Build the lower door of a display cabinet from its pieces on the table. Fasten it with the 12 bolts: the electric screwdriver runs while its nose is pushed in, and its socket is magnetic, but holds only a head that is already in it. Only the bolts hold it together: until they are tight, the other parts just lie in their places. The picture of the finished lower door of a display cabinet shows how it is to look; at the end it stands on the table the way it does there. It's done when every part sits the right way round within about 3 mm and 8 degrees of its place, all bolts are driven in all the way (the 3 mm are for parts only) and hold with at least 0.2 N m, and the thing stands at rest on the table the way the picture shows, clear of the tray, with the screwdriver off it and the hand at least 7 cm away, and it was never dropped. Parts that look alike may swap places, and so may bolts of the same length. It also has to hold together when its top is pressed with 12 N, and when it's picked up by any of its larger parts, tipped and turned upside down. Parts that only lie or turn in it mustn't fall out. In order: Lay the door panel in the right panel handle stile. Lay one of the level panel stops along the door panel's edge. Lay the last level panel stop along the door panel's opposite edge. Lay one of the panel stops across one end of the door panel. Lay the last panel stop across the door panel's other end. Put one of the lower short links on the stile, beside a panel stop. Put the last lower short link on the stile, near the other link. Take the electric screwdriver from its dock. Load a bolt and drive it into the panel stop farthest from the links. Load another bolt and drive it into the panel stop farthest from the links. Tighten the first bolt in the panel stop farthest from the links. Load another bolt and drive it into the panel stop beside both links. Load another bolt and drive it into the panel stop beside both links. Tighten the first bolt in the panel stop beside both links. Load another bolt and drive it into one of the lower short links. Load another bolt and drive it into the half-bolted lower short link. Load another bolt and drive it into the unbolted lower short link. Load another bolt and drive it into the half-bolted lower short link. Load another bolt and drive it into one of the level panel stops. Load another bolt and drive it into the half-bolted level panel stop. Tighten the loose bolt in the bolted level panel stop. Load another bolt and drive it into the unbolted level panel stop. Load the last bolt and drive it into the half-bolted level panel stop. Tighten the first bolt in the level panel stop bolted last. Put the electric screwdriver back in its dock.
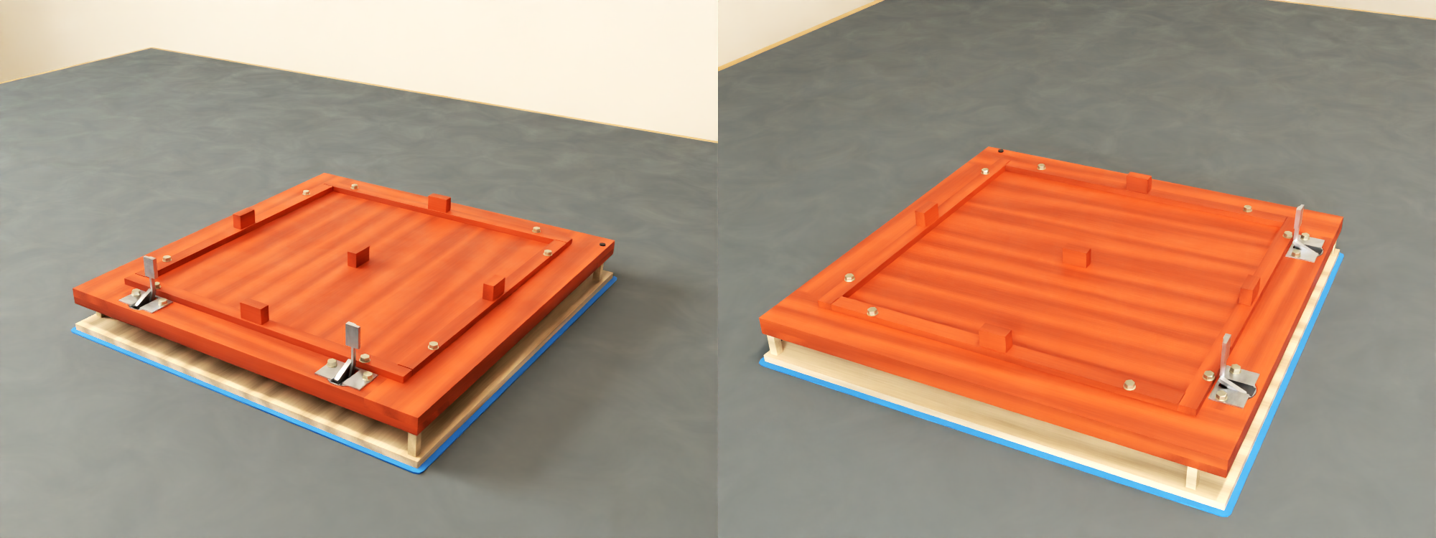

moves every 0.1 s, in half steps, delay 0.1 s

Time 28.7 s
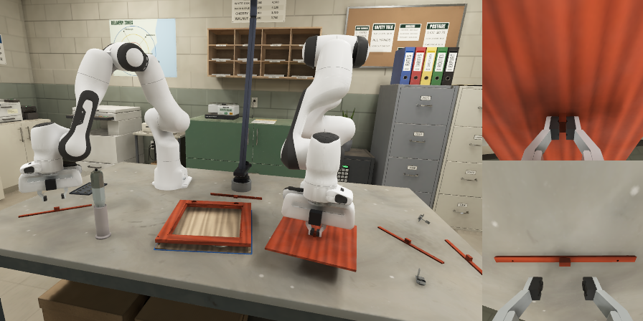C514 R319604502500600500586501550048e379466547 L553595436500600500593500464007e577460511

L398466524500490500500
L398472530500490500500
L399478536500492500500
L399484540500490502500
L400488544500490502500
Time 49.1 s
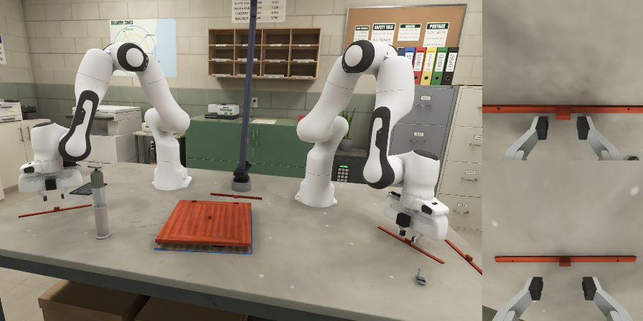C514 R319604502500600500586501550048e379466547 L642612462500600501539501408035e611465509

L502510500
L500506500
hold
hold
L500500500500500500466
hold
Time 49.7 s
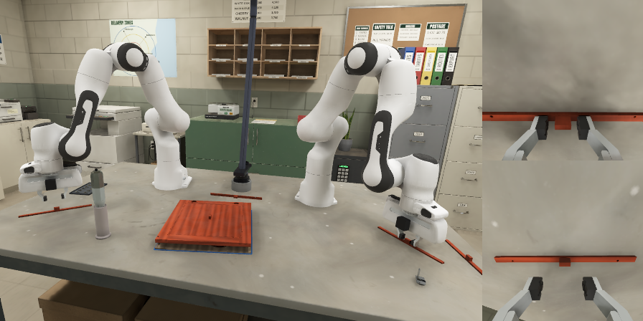C514 R319604502500600500586501550048e379466547 L642614462500600500539501408035e612467507

hold
hold
hold
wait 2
L500496500
L500492500
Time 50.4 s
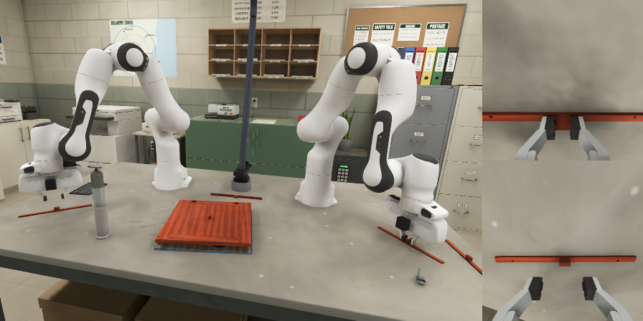C514 R319604502500600500586501550048e379466547 L642614462500600501539501408017e612467507

L500484500
L500476500
L500466498
L500462498
L500468500
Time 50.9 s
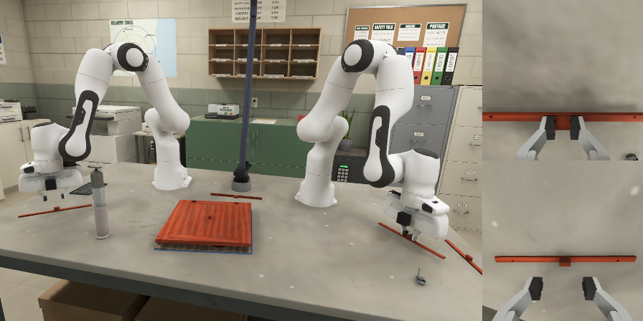C514 R319604502500600500586501550048e379466547 L642609462500600500539501408017e610464511

L500478500
hold
hold
hold
L500500500
